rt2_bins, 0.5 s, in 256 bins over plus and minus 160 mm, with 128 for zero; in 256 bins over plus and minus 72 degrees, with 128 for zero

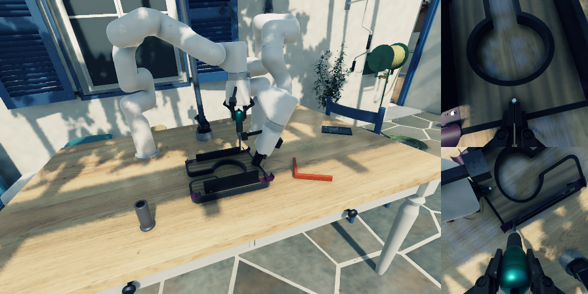R 293 112 210, 0 -1 -100, -56 -83 1, 36. L 437 129 54, -11 -39 -91, -97 26 0, 2. Camera 1072 -184 487, -86 22 -46, 29 95 -8

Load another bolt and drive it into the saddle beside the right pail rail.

0 127 129 166 128 128 128 255 129 135 159 113 129 135 255
